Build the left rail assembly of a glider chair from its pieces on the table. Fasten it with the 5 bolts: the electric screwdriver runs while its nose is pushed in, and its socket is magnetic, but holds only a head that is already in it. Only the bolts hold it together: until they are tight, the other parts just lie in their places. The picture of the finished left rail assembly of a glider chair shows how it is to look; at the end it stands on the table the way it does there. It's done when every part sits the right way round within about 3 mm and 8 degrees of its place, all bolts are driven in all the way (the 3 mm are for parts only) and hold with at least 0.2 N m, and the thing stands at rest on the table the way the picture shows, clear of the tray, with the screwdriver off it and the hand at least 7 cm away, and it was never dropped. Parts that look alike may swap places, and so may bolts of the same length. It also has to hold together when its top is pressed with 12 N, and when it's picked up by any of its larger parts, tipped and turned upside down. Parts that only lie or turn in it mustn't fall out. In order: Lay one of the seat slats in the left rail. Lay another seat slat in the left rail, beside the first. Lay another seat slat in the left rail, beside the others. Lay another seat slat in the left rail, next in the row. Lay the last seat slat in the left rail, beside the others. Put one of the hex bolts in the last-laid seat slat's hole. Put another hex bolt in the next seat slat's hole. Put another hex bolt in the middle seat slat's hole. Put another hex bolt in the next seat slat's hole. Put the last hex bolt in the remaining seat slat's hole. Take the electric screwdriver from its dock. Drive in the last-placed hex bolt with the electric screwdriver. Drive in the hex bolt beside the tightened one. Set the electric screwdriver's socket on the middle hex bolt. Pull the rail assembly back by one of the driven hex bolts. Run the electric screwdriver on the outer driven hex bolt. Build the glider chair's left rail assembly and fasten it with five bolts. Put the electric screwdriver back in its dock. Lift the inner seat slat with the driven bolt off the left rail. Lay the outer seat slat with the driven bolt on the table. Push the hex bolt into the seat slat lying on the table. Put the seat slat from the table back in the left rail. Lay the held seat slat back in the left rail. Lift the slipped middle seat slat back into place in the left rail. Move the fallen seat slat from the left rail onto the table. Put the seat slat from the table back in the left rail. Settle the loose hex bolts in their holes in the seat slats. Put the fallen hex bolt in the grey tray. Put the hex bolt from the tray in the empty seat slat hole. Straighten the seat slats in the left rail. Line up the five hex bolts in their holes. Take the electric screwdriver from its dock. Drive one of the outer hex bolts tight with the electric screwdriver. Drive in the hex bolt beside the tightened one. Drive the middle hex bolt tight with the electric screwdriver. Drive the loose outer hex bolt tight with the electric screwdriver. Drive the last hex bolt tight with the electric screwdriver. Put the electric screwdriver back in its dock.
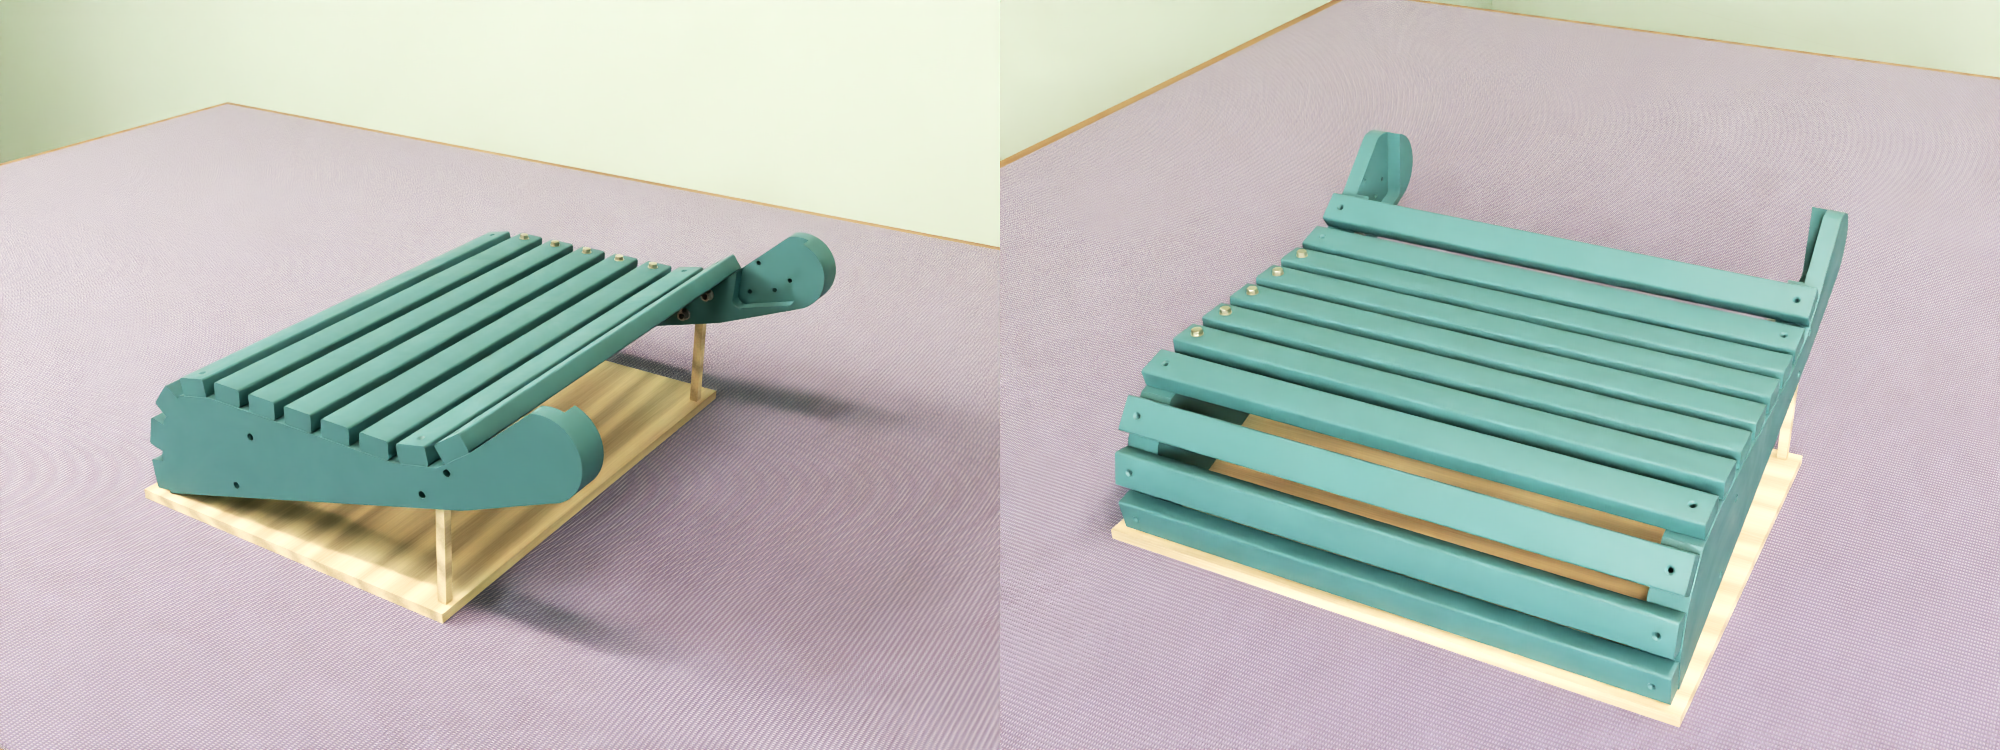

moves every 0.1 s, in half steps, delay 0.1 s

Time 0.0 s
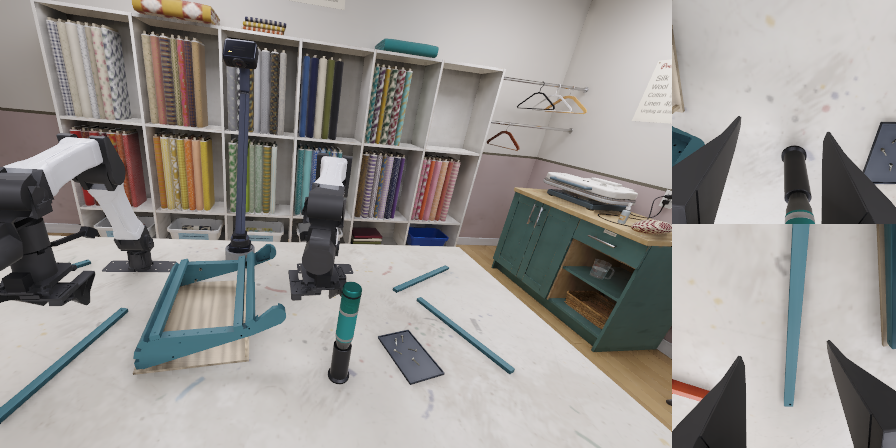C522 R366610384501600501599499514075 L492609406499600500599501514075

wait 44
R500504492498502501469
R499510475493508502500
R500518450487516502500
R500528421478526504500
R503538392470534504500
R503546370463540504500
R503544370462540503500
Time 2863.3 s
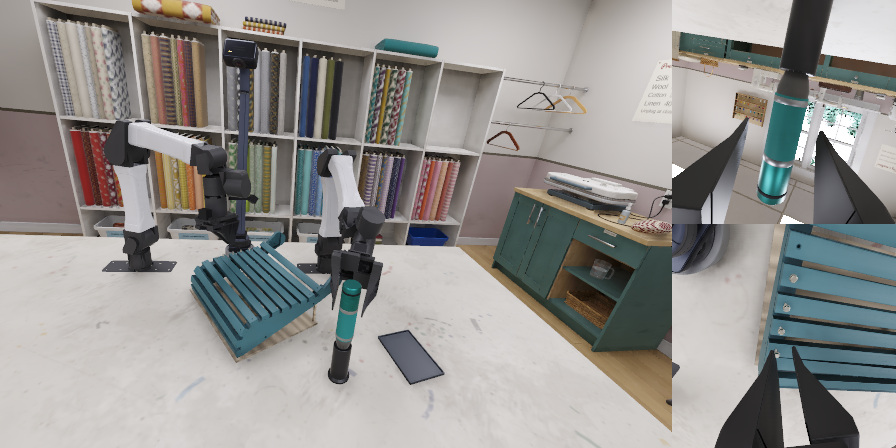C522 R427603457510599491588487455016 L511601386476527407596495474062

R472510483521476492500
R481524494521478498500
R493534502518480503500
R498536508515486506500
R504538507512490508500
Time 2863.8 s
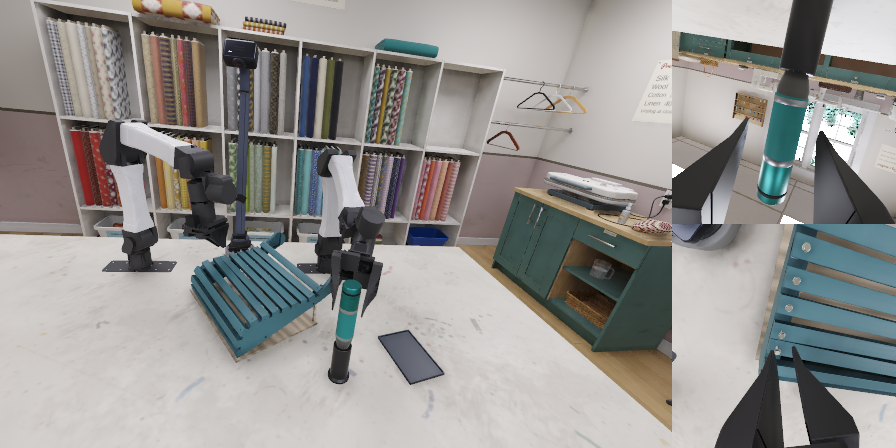C522 R423604453513599501591488461016 L511601386476527407596495474062

hold
hold
hold
hold
hold
hold
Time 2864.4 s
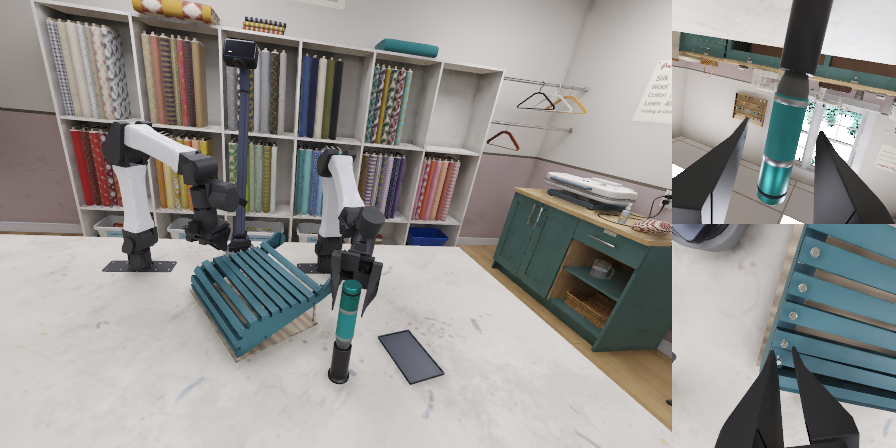C522 R423607454510599504593492463016 L511601386476527407596495474062

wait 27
R500510500503500503500
R501504496499504502500
R502500494498506501500
R502498494496508501500
hold
hold
hold
hold
hold
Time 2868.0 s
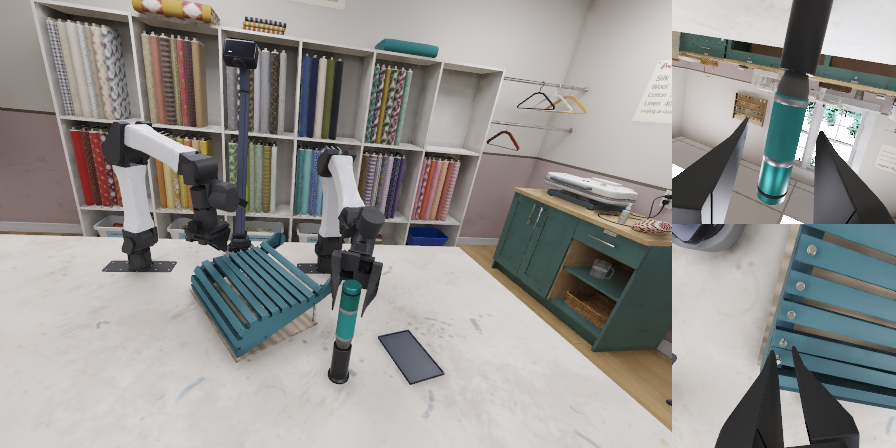C522 R423607454510599503592492461016 L511601386476527407596495474062

hold
R501498496
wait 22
R501502496499502502500
R502508499501500504500
R504516501502500507500
R504522501503500509500
R504528501505500512500
R502530499505500512500
R502526499
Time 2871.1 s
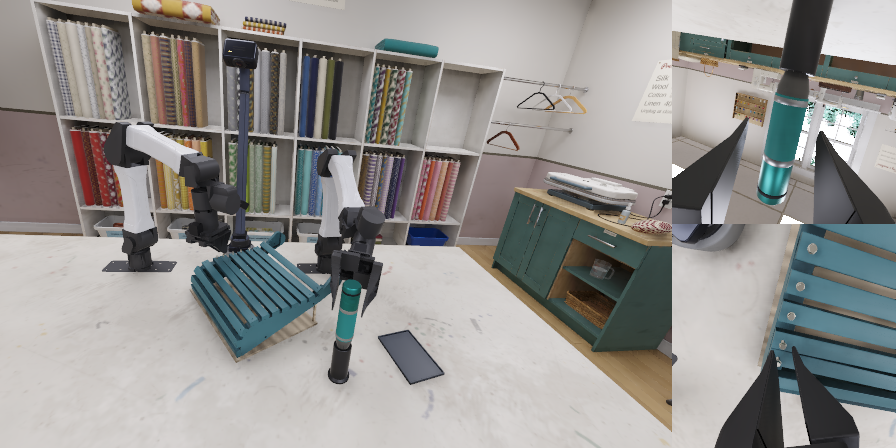C522 R423609454507600504592495461016 L511601386476527407596495474062

R502518499502500507500
hold
hold
R502508499501500502484
hold
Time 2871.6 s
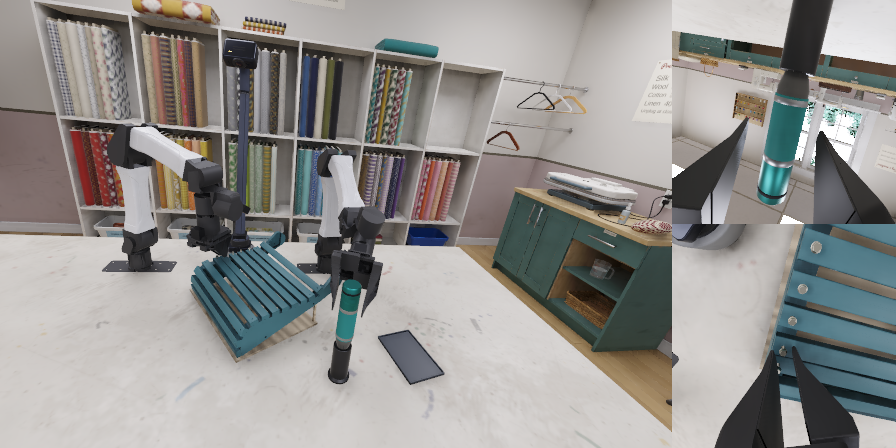C522 R423611454504600506592499461016 L511601386476527407596495474062

hold
hold
hold
hold
hold
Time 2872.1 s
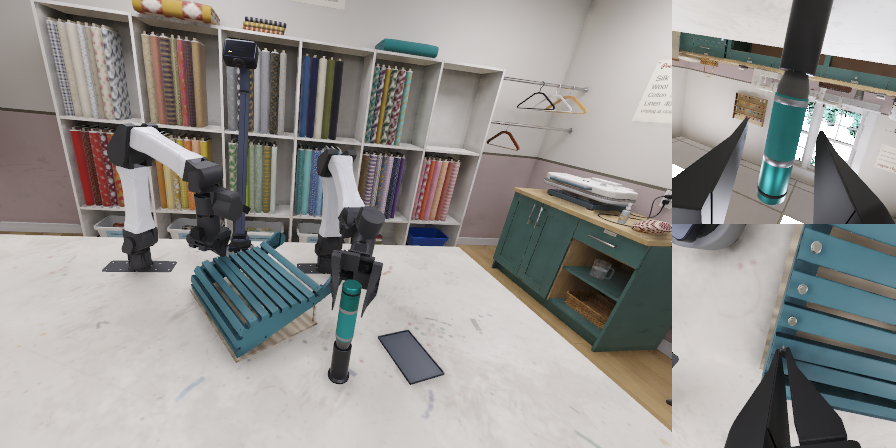C522 R423611454504600506592499461006 L511601386476527407596495474062

hold
hold
hold
hold
hold
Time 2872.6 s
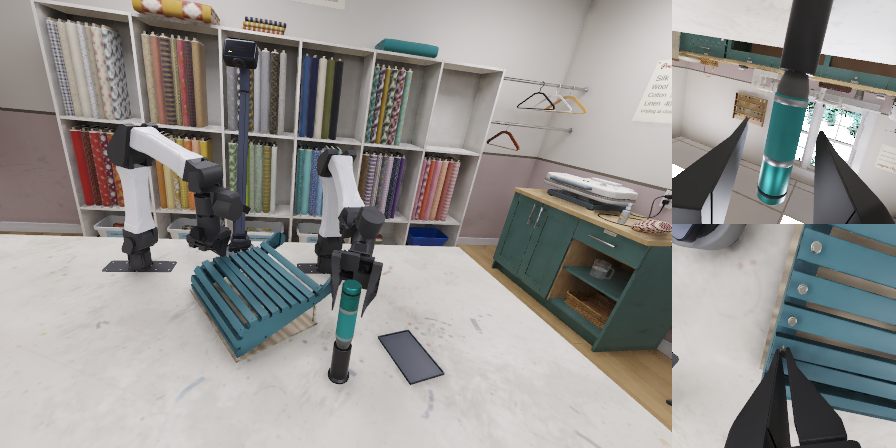C522 R423611454504600506592499461006 L511601386476527407596495474062

hold
hold
hold
hold
hold
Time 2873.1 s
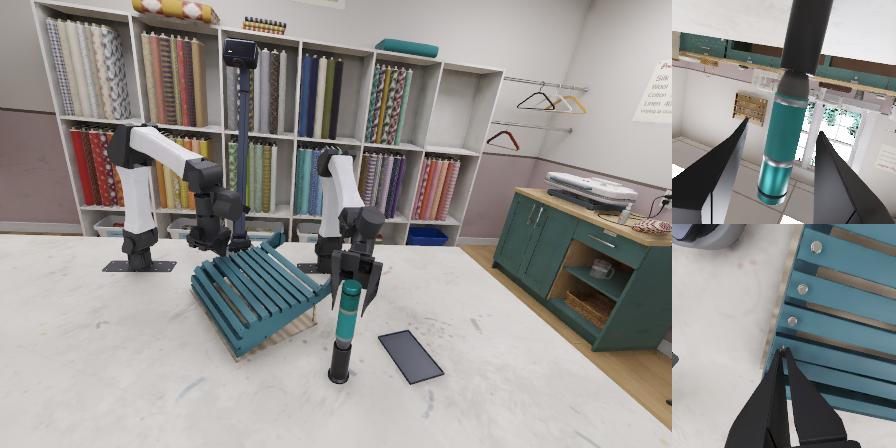C522 R423611454504600506592499461006 L511601386476527407596495474062

hold
hold
hold
hold
hold
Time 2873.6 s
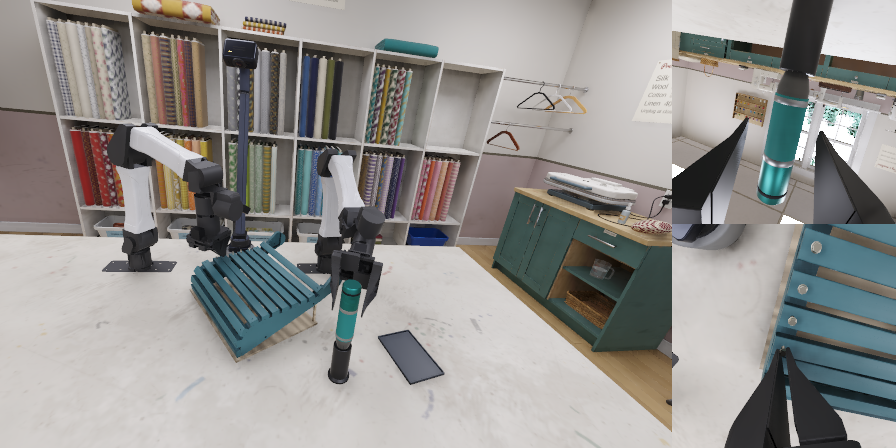C522 R423611454504600506592499461006 L511601386476527407596495474062

hold
hold
hold
hold
hold
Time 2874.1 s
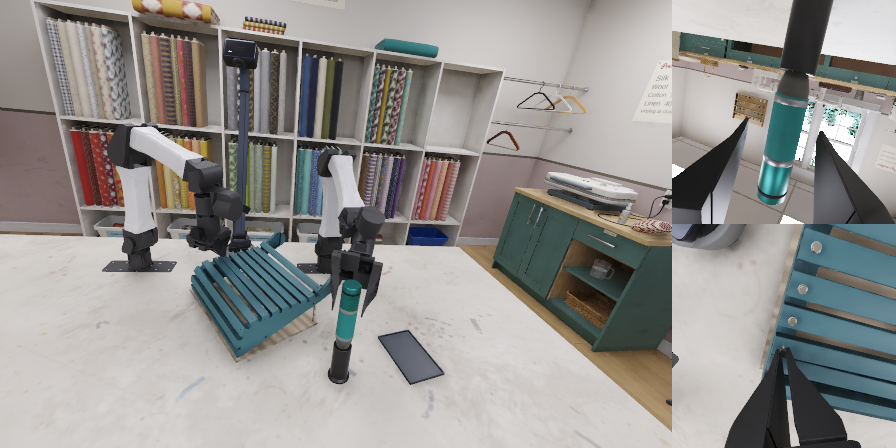C522 R423611454504600506592499461006 L511601386476527407596495474062

hold
hold
hold
hold
hold
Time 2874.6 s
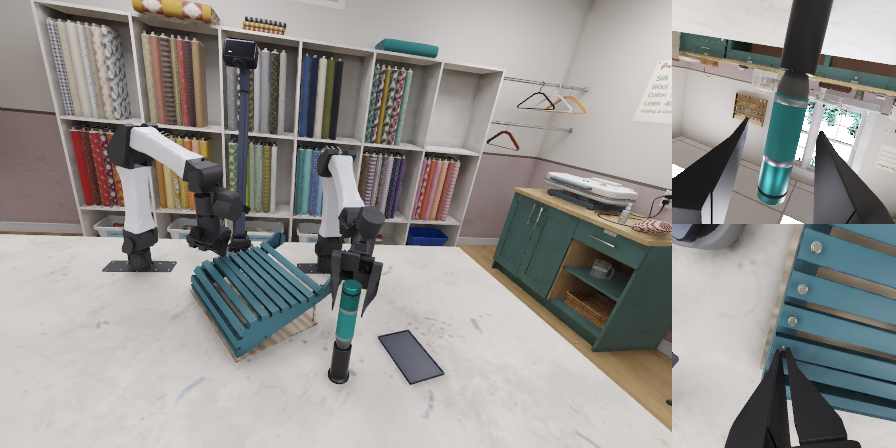C522 R423611454504600506592499461006 L511601386476527407596495474062

R502504501
R502494501499500498500
R502486501498500493500
R501482502
R501480502497500491500
hold
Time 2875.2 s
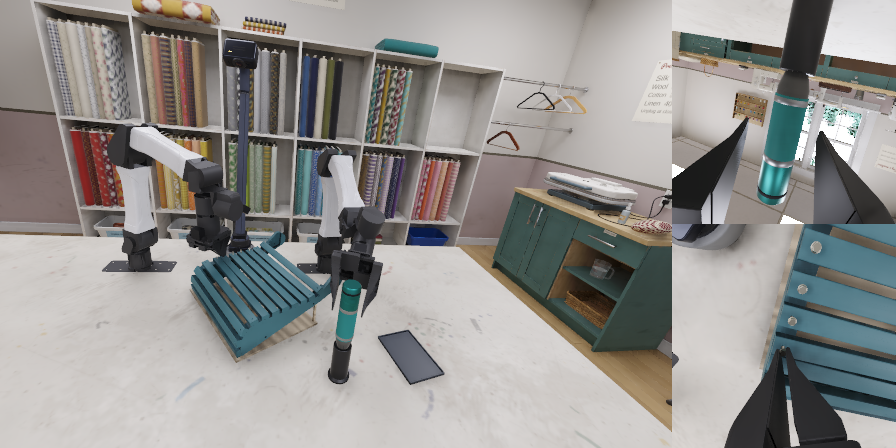C522 R423611454504600506592498461006 L511601386476527407596495474062

hold
hold
hold
R500492500
hold
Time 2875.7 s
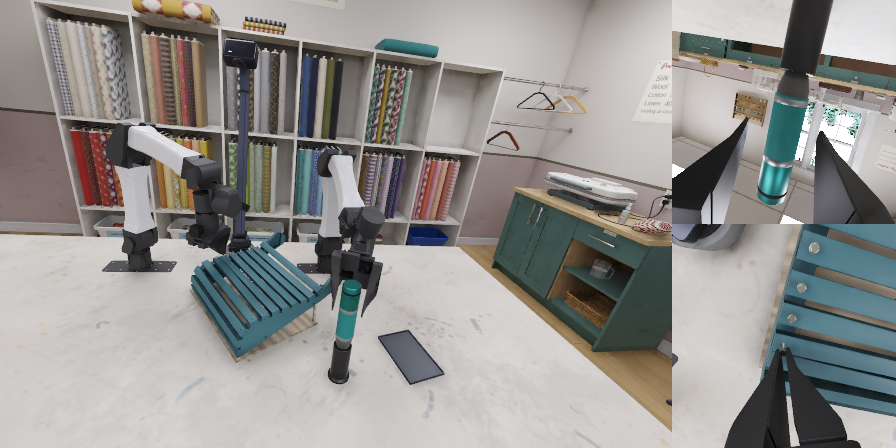C522 R424610454506600505592496461006 L511601386476527407596495474062

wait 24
R501494502
R505500506502504499500
R506506508506506502500
R508508509508508502500
R508510509510508503500
hold
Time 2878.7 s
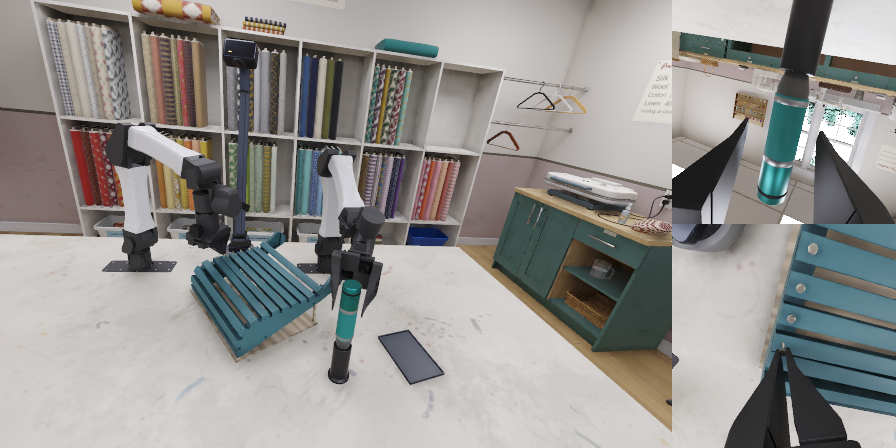C522 R424610454506600505592496460006 L511601386476527407596495474062

hold
R507508506506504502500
hold
hold
hold
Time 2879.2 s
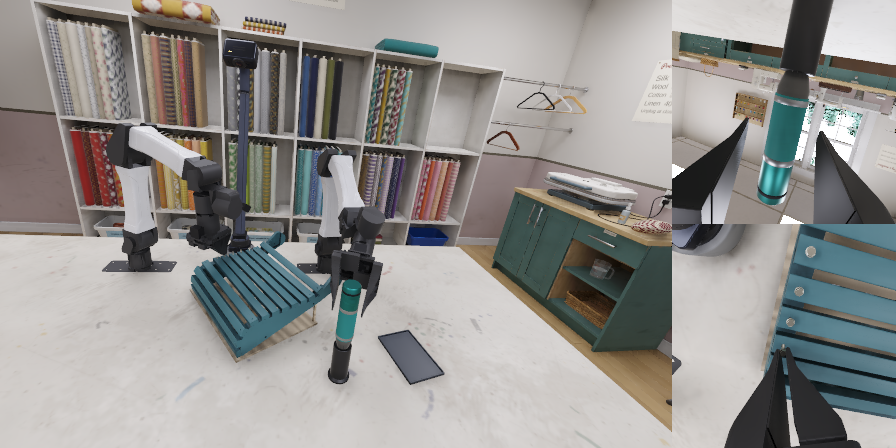C522 R424610455506600507591498459006 L511601386476527407596495474062

hold
hold
hold
hold
hold
hold
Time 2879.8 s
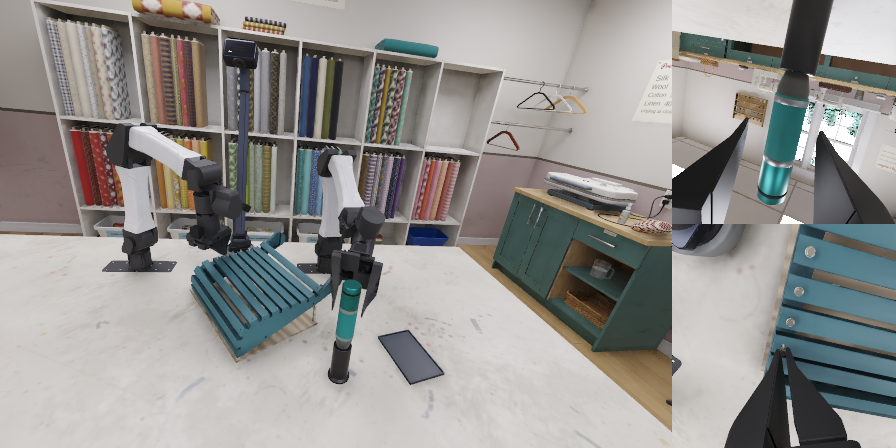C522 R424610455506600507591498458006 L511601386476527407596495474062

hold
hold
hold
hold
hold
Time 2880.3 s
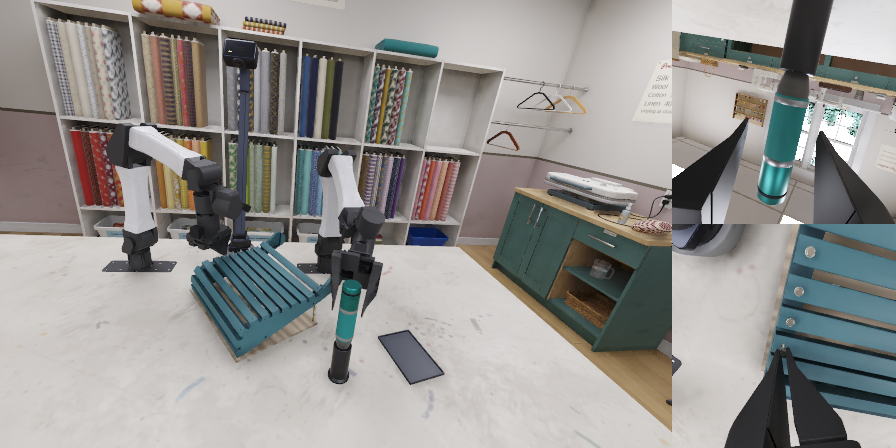C522 R424610455506600507591498458006 L511601386476527407596495474062

hold
hold
hold
hold
hold
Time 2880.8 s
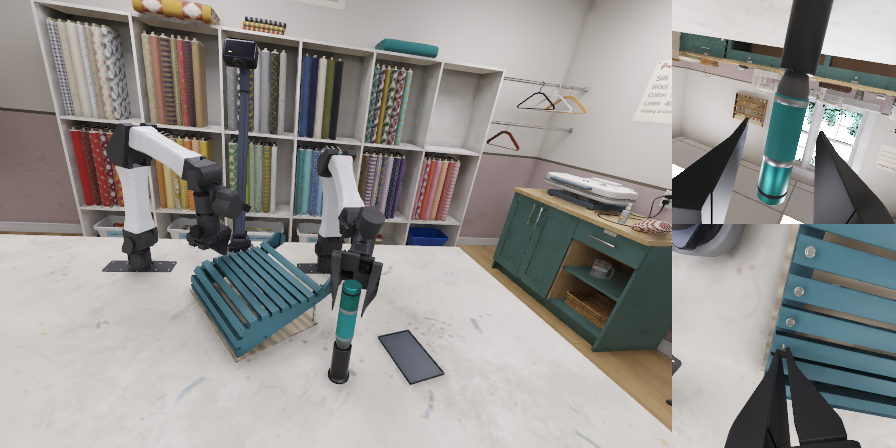C522 R424610455506600507591498458006 L511601386476527407596495474062

hold
hold
hold
hold
hold
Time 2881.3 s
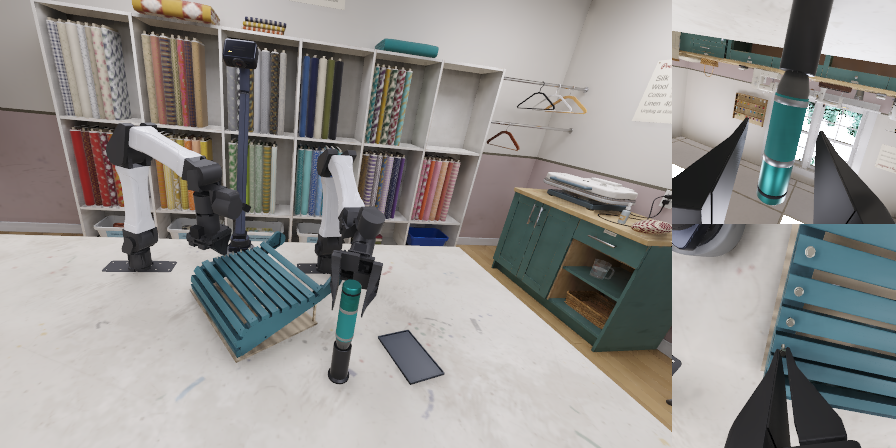C522 R424610455506600507591498458006 L511601386476527407596495474062

hold
hold
hold
hold
hold
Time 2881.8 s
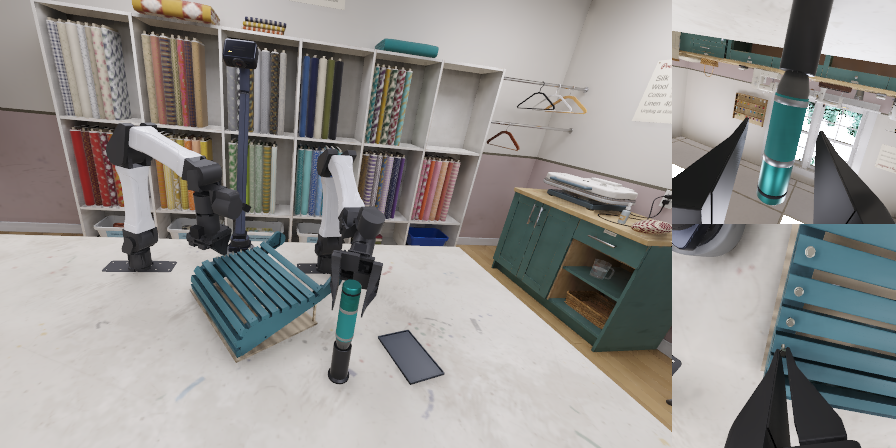C522 R424610455506600507591498458006 L511601386476527407596495474062

hold
hold
hold
hold
R503504503
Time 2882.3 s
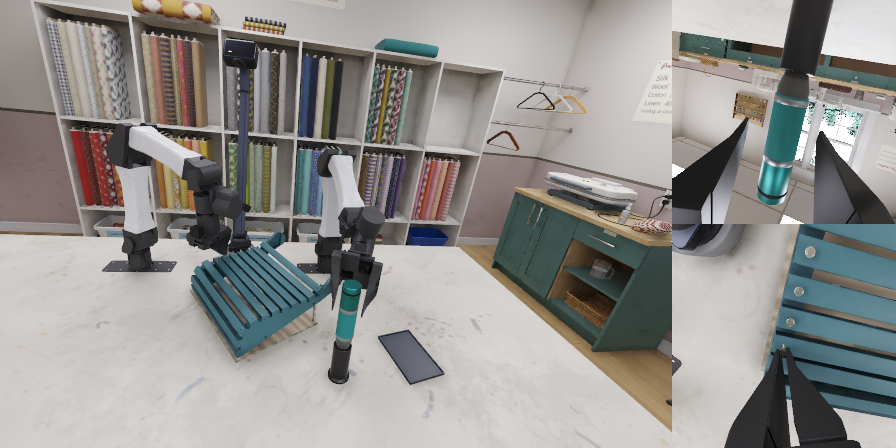C522 R424610455506600507591498458006 L511601386476527407596495474062

R501500502501498498500
R501500502501496498500
hold
hold
hold
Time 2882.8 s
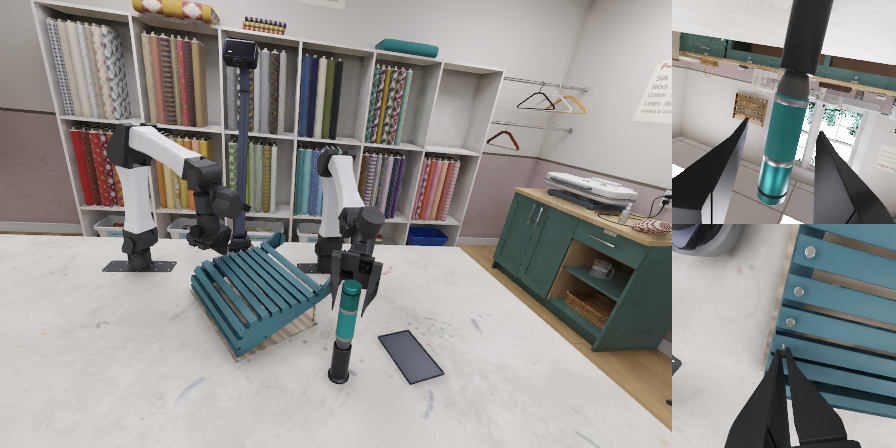C522 R424610454506600507591498459006 L511601386476527407596495474062

hold
hold
hold
hold
hold
hold
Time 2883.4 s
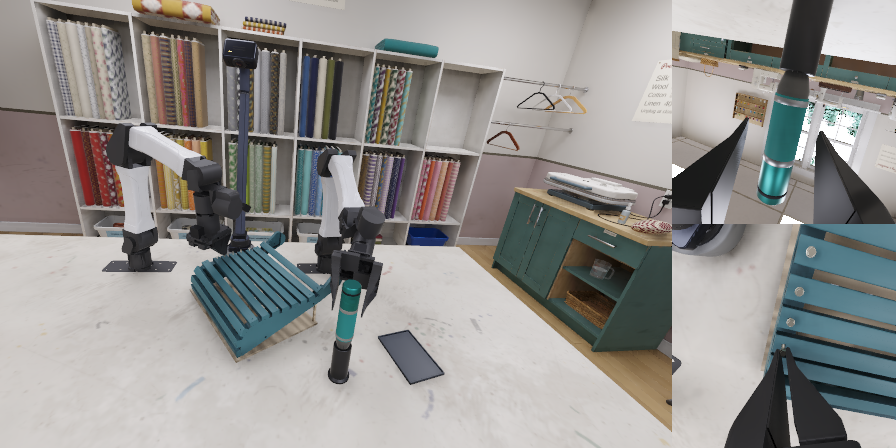C522 R424610455506600507591498459006 L511601386476527407596495474062

hold
hold
hold
hold
hold
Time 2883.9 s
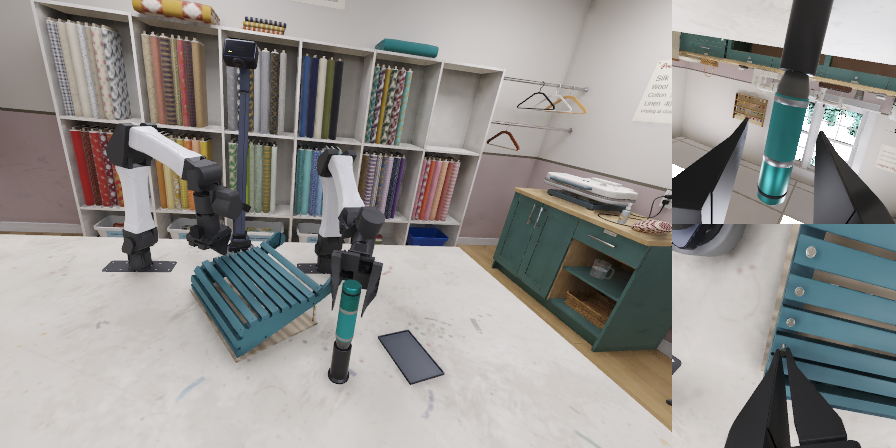C522 R424610455506600507591498459006 L511601386476527407596495474062

hold
hold
hold
hold
hold
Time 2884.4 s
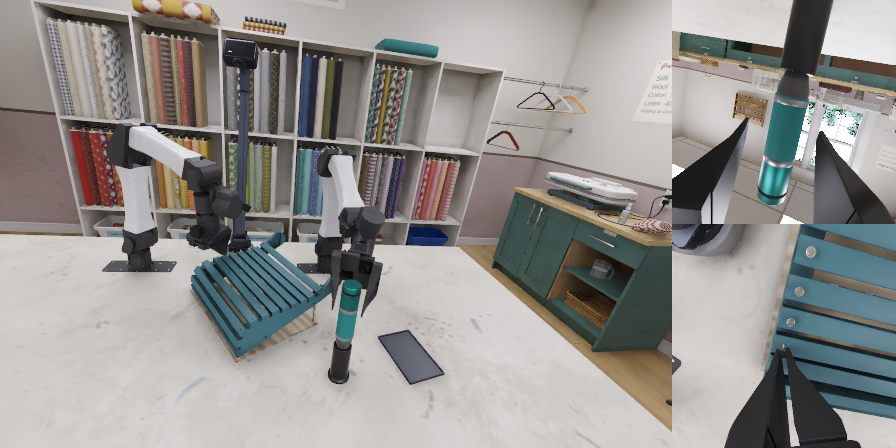C522 R424610455506600507591498459006 L511601386476527407596495474062

hold
hold
hold
hold
hold
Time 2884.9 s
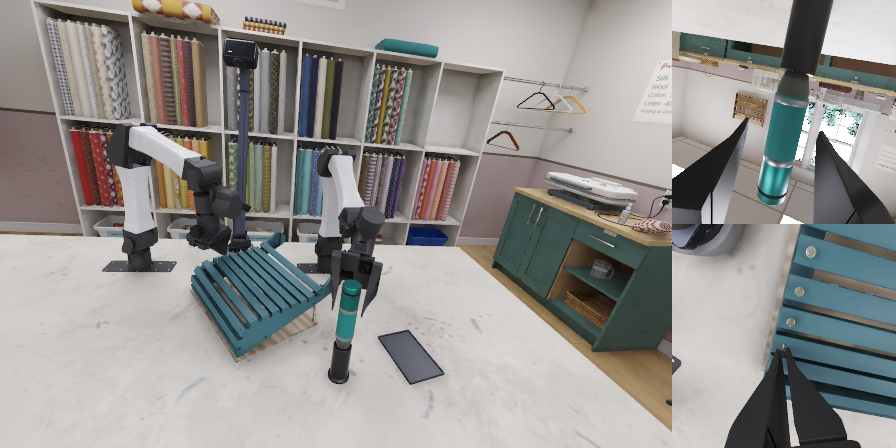C522 R424610455506600507591498459006 L511601386476527407596495474062

hold
hold
hold
hold
hold
